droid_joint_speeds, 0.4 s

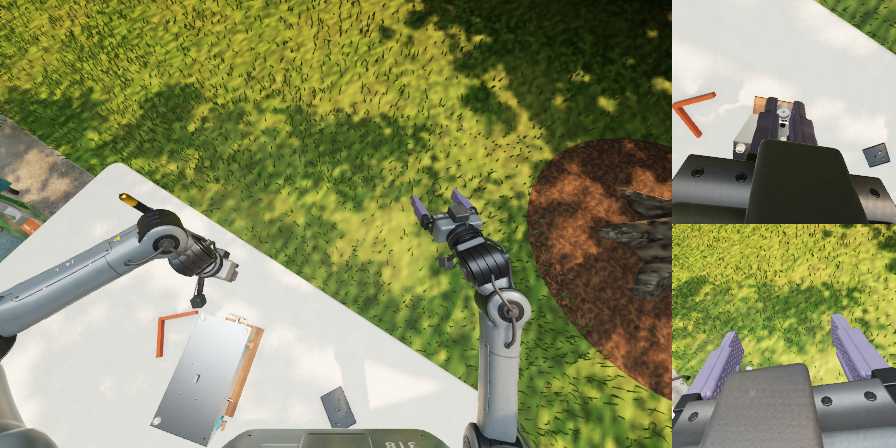R joints -15 7 9 129 -28 -45 22, 508 -248 1185, 89 15 -43, 17 -99 0, 94. L joints 48 61 -75 114 -77 -26 122, 350 304 1023, -1 0 -100, -26 -96 0, 15. Torso joints 651. Base. Head 0 69. Camera 217 0 1758, 36 0 -93, 0 -100 0

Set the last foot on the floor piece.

[0.01, 0.00, 0.00, -0.01, 0.00, 0.00, 0.00, 0.00, 0.01, -0.01, 0.00, -0.01, 0.00, 0.00, 0.00, 0.91, 0.000, -0.188, -0.046, 0.407, 0.00, 0.00]
